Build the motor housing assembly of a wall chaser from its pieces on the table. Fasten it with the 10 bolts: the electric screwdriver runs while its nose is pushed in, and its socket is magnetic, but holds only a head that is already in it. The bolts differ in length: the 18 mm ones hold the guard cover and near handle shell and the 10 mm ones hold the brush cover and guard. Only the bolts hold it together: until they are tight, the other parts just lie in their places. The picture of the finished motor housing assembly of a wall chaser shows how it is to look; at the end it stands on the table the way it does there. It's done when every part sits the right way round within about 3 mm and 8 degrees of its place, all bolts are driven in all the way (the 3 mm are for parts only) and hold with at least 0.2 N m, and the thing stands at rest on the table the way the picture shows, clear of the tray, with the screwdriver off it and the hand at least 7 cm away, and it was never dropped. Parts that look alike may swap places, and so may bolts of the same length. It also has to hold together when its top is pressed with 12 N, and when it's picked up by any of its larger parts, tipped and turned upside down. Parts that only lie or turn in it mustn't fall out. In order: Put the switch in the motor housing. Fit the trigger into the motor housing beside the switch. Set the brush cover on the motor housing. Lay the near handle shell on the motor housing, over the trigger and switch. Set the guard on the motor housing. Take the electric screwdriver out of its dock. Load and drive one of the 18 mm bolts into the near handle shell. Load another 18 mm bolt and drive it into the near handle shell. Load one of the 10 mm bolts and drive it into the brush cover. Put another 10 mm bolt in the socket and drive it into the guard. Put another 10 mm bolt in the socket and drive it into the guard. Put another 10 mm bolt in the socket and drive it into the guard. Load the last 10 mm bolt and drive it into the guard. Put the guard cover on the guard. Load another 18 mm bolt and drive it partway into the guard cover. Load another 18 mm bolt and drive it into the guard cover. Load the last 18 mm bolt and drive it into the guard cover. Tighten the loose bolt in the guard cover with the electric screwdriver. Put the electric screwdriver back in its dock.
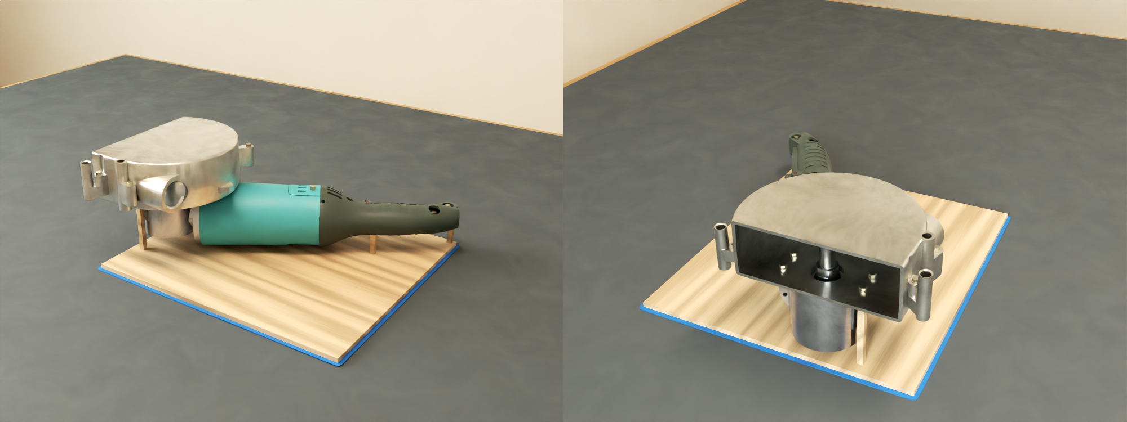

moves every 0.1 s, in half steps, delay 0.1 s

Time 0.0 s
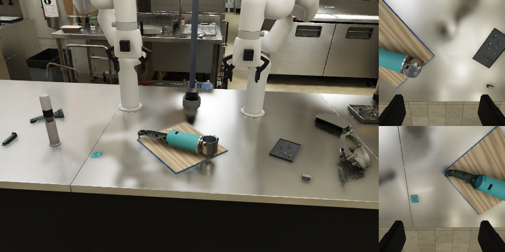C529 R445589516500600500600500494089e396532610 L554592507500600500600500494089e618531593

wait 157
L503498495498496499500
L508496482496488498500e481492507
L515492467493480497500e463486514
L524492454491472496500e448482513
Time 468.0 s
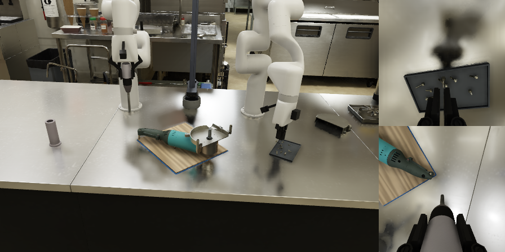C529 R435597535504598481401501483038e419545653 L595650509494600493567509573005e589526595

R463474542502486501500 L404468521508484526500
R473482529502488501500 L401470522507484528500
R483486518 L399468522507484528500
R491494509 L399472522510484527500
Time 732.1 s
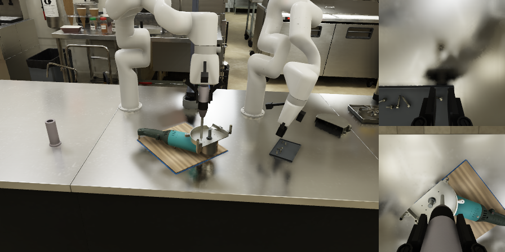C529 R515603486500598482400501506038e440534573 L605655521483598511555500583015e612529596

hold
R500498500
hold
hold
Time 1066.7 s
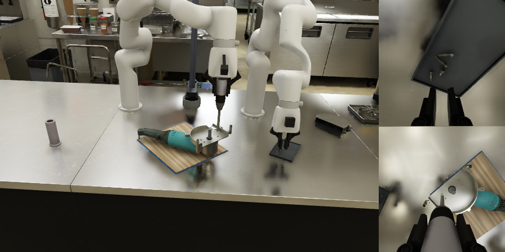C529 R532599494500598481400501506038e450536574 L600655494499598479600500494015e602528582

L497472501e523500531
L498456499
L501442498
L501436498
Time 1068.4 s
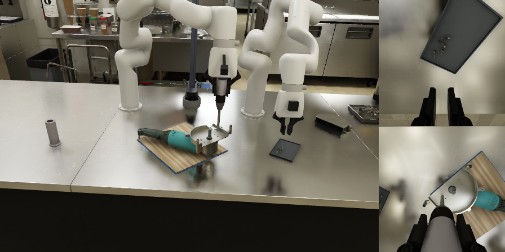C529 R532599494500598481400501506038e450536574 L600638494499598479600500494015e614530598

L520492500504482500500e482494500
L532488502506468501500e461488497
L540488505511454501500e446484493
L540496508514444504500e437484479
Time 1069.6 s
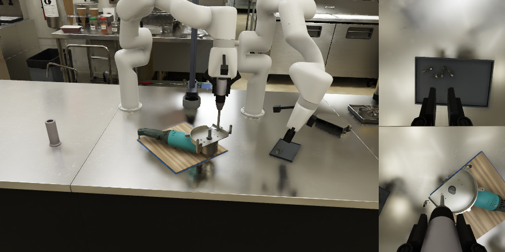C529 R532599494500598481400501506038e450536574 L602652499470595512541502591015e593529572

L464522492513464528500e527514466
L476512491507478519500
L489504495502488510500
hold
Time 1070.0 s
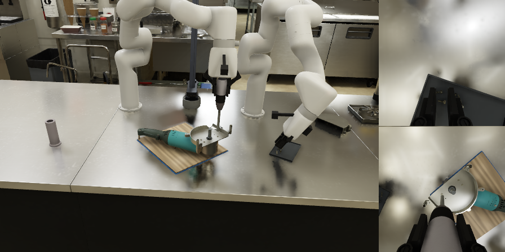C529 R532599494500598481400501506038e450536574 L596655498455589511523500597015e597531567

hold
L502500501
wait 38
L500502500
L500504500500500500485
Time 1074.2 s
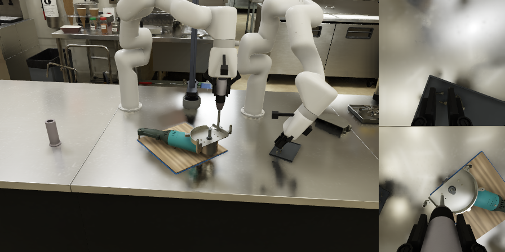C529 R532599494500598481400501506038e450536574 L597655498454588510523500597015e597531567

L500506500
L500506500
L500508500
L500510500
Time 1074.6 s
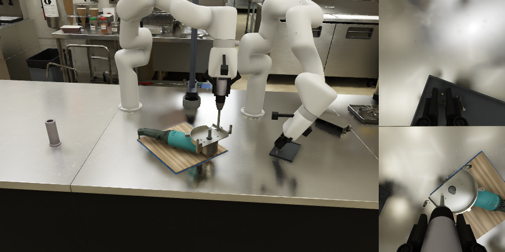C529 R532599494500598481400501506038e450536574 L597656498454588510523500597000e597532566

L500512500
L500510500
L500510500
L500510500
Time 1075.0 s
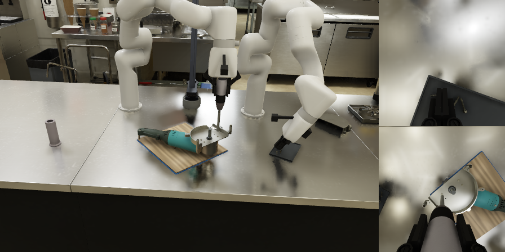C529 R532599494500598481400501506038e450536574 L597658498454588510523500597000e598532565

L500508500
L500506500
L500506500
hold
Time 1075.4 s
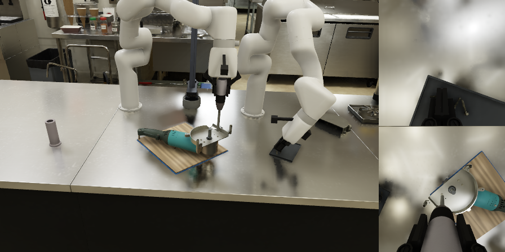C529 R532599494500598481400501506038e450536574 L597660498454588510523500597000e598533563

L500504500
hold
hold
L500500500
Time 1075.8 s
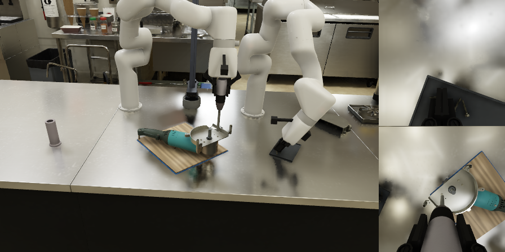C529 R532599494500598481400501506038e450536574 L597661498454588510523500597000e598533563

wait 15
L503500499
L504500500
L509500500
L510500498
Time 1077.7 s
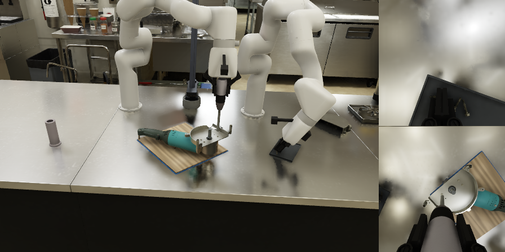C529 R532599494500598481400501506038e450536574 L597661498454588510523500597000e598533563

L512500497
L513500495
L515500496
L513500495
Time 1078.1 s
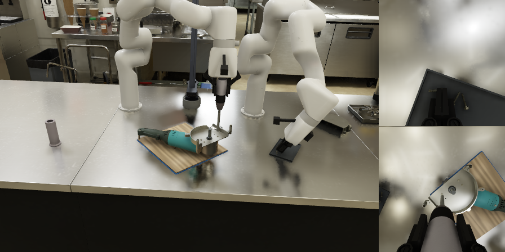C529 R532599494500598481400501506038e450536574 L600661497454588510523500597000e599534562

L514500498
L514500498
L512498497
L508494497
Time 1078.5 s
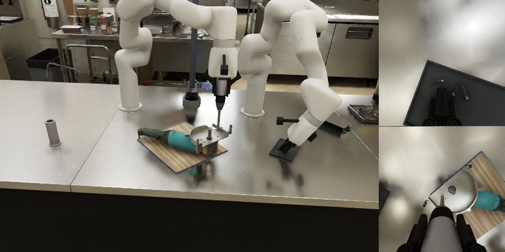C529 R532599494500598481400501506038e450536574 L603661497454588510523500597000e600534561

L508486497
L503478499500500500540
L500470500
L497466501
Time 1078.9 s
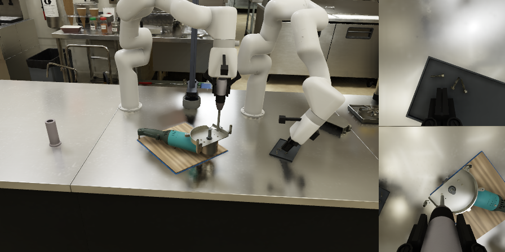C529 R532599494500598481400501506038e450536574 L604657496455588510523500597000e600533564

L496466503
L496470500
L497480501
L497486501
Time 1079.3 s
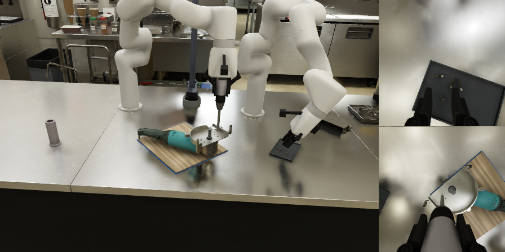C529 R532599494500598481400501506038e450536574 L603651496455588510523500597035e598531568

hold
hold
L500500500
hold
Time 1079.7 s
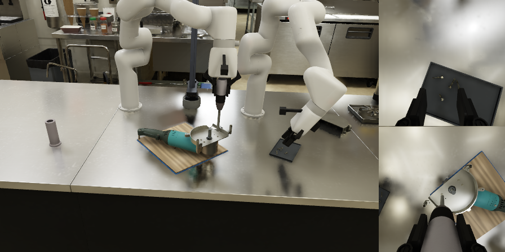C529 R532599494500598481400501506038e450536574 L603650497454588510523500597040e598531568

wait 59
L500500500503498499500
L500500500503494499475
L501500498506488496500
L500500500509480495500
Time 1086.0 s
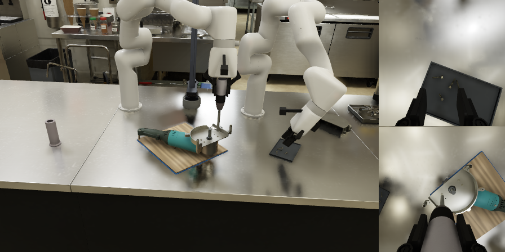C529 R532599494500598481400501506038e450536574 L603650497455589511518498598040e598531568

L498500499512474493500
L500500500514470493500
L499500497515466492500
L501500498515464492500
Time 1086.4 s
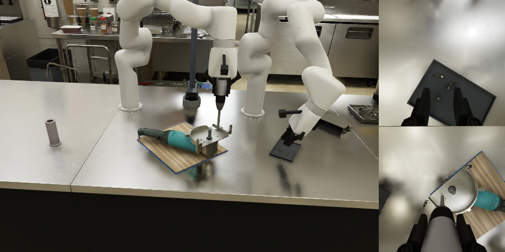C529 R532599494500598481400501506038e450536574 L603650496458590510497487599022e597530569

L498502499515466492500
L500502500513466491500
L497500501513466491500
L500500500512466493500
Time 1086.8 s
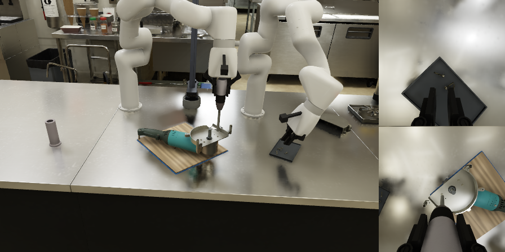C529 R532599494500598481400501506038e450536574 L603650496461592509471478593015e596530570

L500500500512466493500
L498500499512466493500
L499500497513466491500
L500502500512466493500
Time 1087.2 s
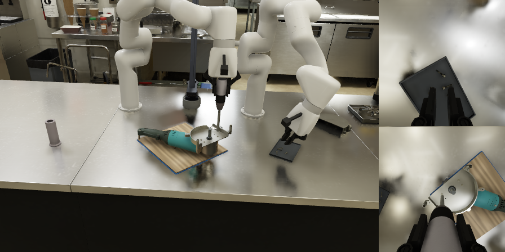C529 R532599494500598481400501506038e450536574 L603650496464593508447473581015e595530571

L500502500512466493500
L500500500512464493500
L498500499511464492500
L500500500511464492500
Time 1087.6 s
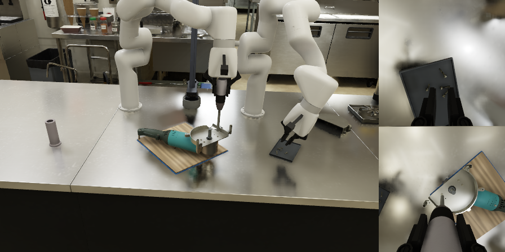C529 R532599494500598481400501506038e450536574 L603650496467594507427470562015e595529572

L498500499511464492500
L501500498510466493500
L498500499510466493500
L500502500510464493500
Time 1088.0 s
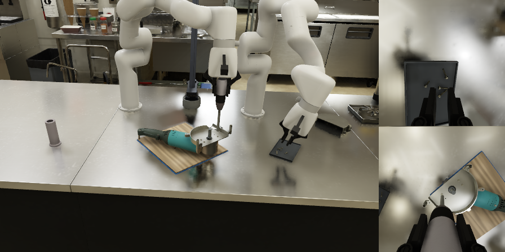C529 R532599494500598481400501506038e450536574 L603650496471595506413470538015e594529573

L498500499510464493500
L500502500511464492500
L499500497508464493500
L498500499508464493500
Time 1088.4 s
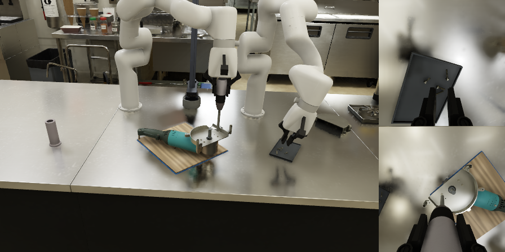C529 R532599494500598481400501506038e450536574 L602651496474596506404473512015e593529574

L500500500508464493500
L498500499508466493500
L500502500508464493500
L500500500507464494500
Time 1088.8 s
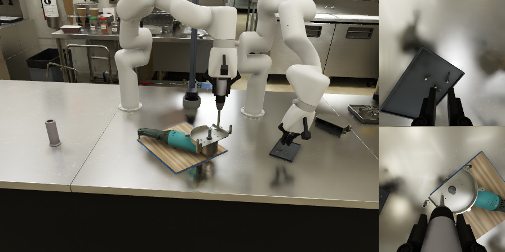C529 R532599494500598481400501506038e450536574 L602651495478597505403479485015e593528574

L500500500507462494500
L501500498506462492500
L498500499506464492500
L500500500505464494500
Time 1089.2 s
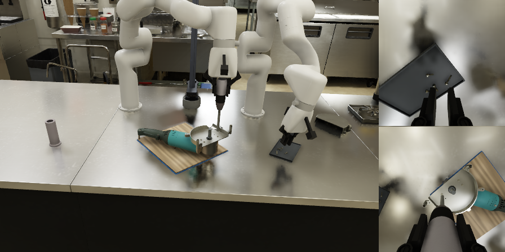C529 R532599494500598481400501506038e450536574 L602651495481598504410485458015e592528575

L501500498505464494500
L500502500505464494500
L498502499505464494500
L500500500504462495500
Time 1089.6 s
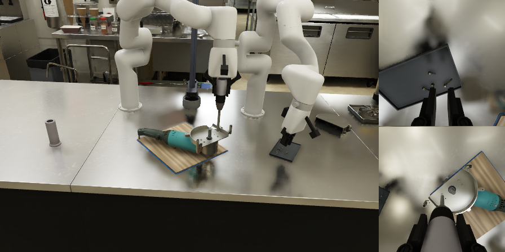C529 R532599494500598481400501506038e450536574 L602651495485599503424490436015e592528576

L498500499504462495500
L500500500503462493500
L498500499503464493500
L500500500503464495500
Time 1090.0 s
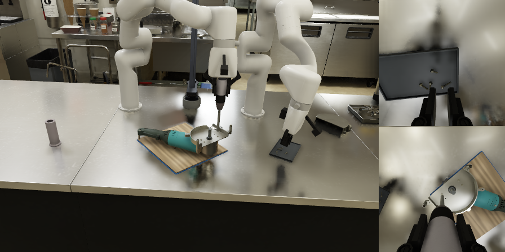C529 R532599494500598481400501506038e450536574 L602651495489599502444495417015e592528577

L500500500503462495500
L500500500503462495500
L500500500503462495500
L500502500503462495500
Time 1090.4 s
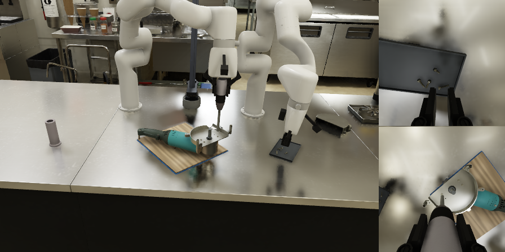C529 R532599494500598481400501506038e450536574 L602651495492600501469499405015e591528577

L499502497503464495500
L501502498503464495500
L501500498501464494500
L500500500500464496500
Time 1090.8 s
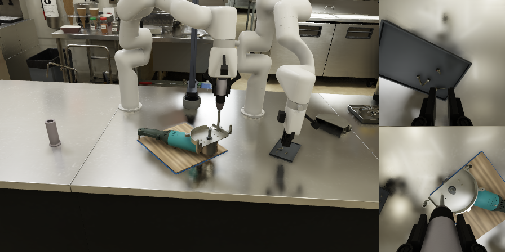C529 R532599494500598481400501506038e450536574 L602651495496600501496501400015e591528577

L498500499500462496500
L500502500500464496500
L498506499500468496500
L500514500500474496500
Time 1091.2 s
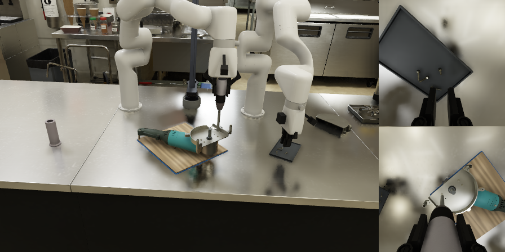C529 R532599494500598481400501506038e450536574 L602652495499600500522500402015e591528577

L499520502499482497500
L499524502501488498500
L500522500
L499516497
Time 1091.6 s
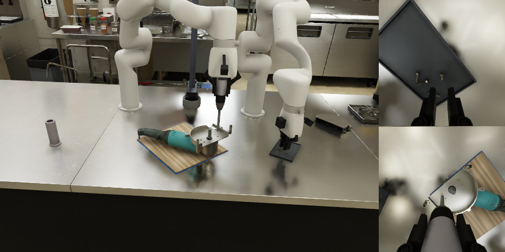C529 R532599494500598481400501506038e450536574 L602656495500600500532500405015e591529574

L500510500
hold
hold
hold
hold
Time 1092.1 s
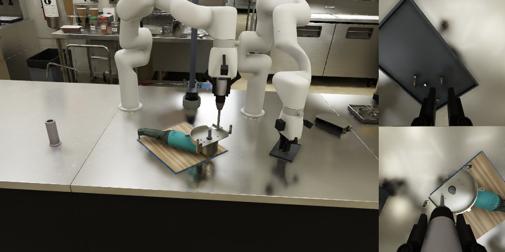C529 R532599494500598481400501506038e450536574 L602658495500600500531500405015e591529573

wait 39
L500502500500500500496
L500506500
L500508500
L500508500498500499507
L500508500
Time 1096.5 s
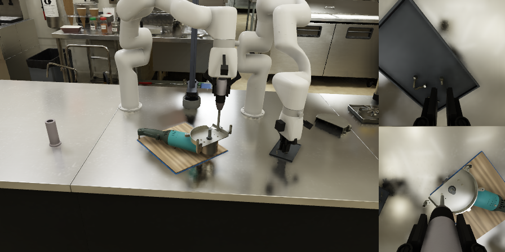C529 R532599494500598481400501506038e450536574 L602659495500600500531500405011e590529572

L500510500500500500500
L500510500
L500510500
L500510500
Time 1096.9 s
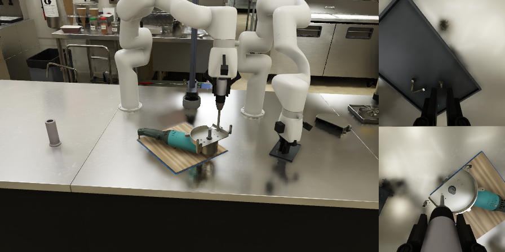C529 R532599494500598481400501506038e450536574 L602661495501600500531500405012e590530570

L500508500
L500506500
L500506500
hold
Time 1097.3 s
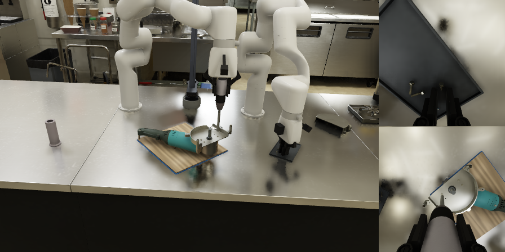C529 R532599494500598481400501506038e450536574 L602662495501600500531500405012e590530569

L500504500
L500504500
L500506500
L500500500
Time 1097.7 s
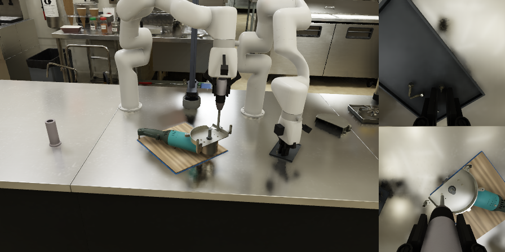C529 R532599494500598481400501506038e450536574 L602663495500600500531500405012e590530568

hold
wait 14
L500502500500500500494
L500502500500500500494
L500502500500500500494
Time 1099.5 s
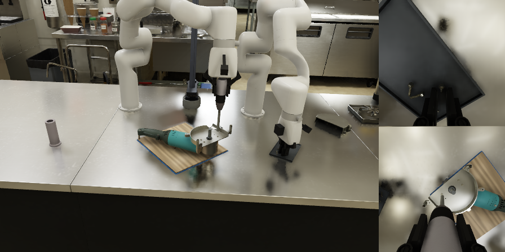C529 R532599494500598481400501506038e450536574 L602663495500600500531500405004e590530568

L500502500500500500495
hold
hold
hold
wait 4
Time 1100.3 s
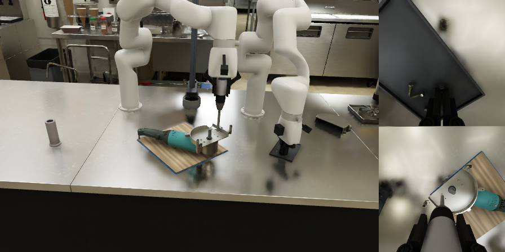C529 R532599494500598481400501506038e450536574 L602663495500600500531500405002e590530568

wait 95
R501494503 L500500500
R506486507 L500494500
R514474513500498500500 L500486500
R528464526500496500500 L500476500499504502500
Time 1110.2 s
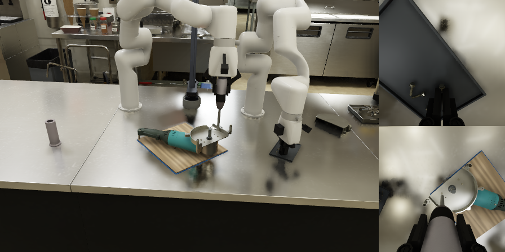C529 R533597496500598481400501505038e450536574 L602662495500600500531500405002e590530569

R537462539500496500500 L496474503500512504500
R551466552500494500500 L496474505503518508500
R556476559500492500500 L494480508504524511500
R564494567500492500500 L495484506503530512500
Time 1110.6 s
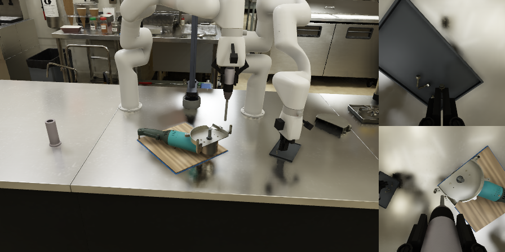C529 R542590505501598481400501501038e453537576 L601657496496600501520502402002e591529574

R566512571500492500500 L489490508503534512500
R565528570500492500500 L489490508502534514500
R560532565498492499500 L490492511502534514500
R552532555498494499500 L490494511500534515500
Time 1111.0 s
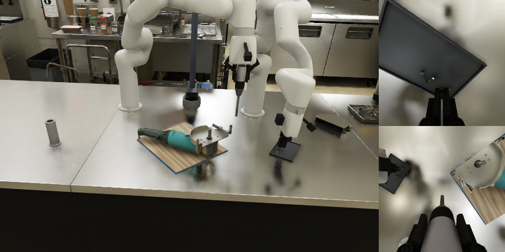C529 R556595520502598481400501495038e458539578 L599655498487599505495504400002e591528575

R541528544500496500500 L491494509500534515500
R529518529500496500500 L493494510500534515500
R518512519 L491494509499534517500
R507504508 L490494511497534516500
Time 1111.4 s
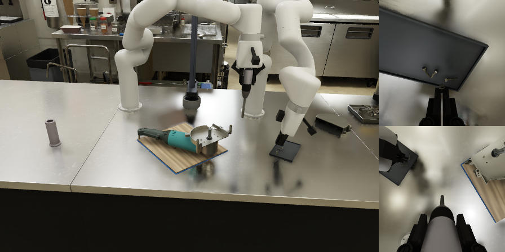C529 R562600526502598481400501493038e462541578 L597654500477597509469501405002e592528575

L490494511497534516500
L491494509497534516500
L491494509496534518500
L493494510493532519500
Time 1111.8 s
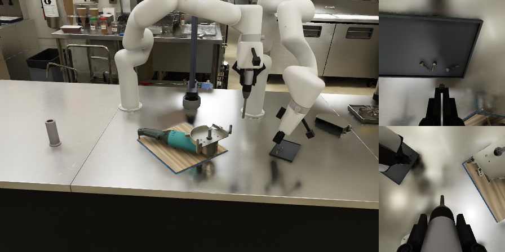C529 R563600527502598481400501493038e462541578 L595652502469594513447494415002e593528574

L490494511493532519500
L490496511493532519500
L491496509492532518500
L491496509492530518500
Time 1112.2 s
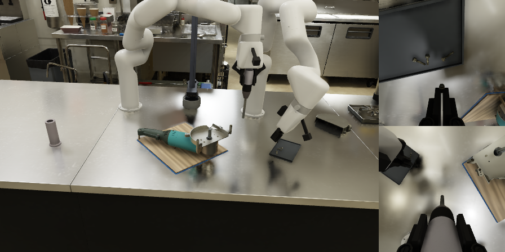C529 R563600527502598481400501493038e462541578 L593651504460590516430481431002e594529573

L490496511492530518500
L490496511491530520500
L491496509488530521500
L491496509488530521500
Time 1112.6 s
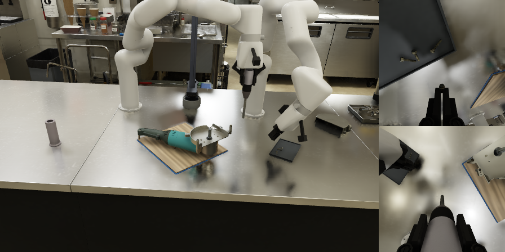C529 R563600527502598481400501493038e462541578 L591651506451585519421466449002e595529572

L491496509488530521500
L492496512486528520500
L491496509486526520500
L490496511485528522500
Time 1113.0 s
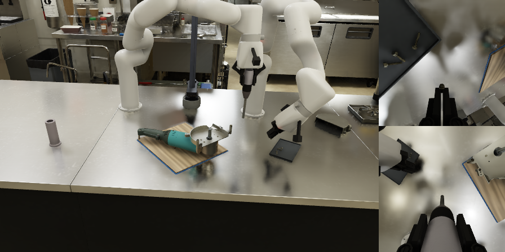C529 R563600527502598481400501493038e462541578 L589650509444580522418450471002e596530570

L491496509485528522500
L493496510485526522500
L490498511485526522500
L491498509484524521500
